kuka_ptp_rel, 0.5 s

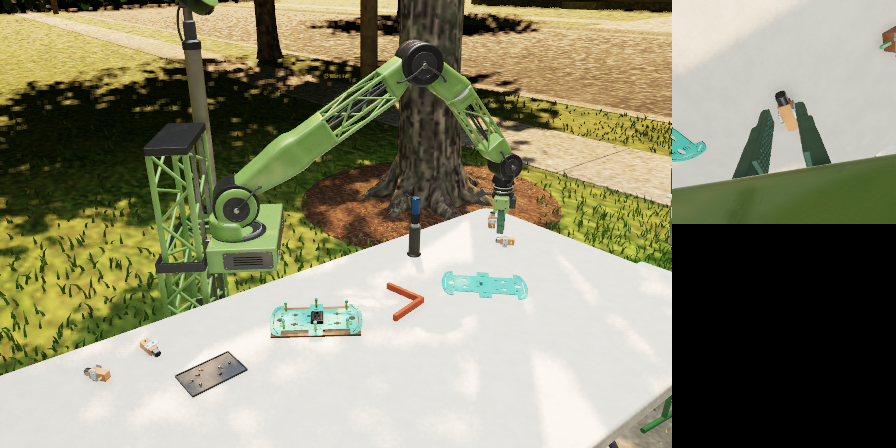R joints -9 52 91 -5 36 35, 937 124 812, 2 -5 -100, 38 92 -4, 29. Torso joints 632. Base. Camera 333 -1606 1641, 2 91 -41, 100 -3 -2

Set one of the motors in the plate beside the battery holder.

PTP_REL {A1 0.58, A2 0.23, A3 -0.13, A4 3.63, A5 0.48, A6 -7.71}
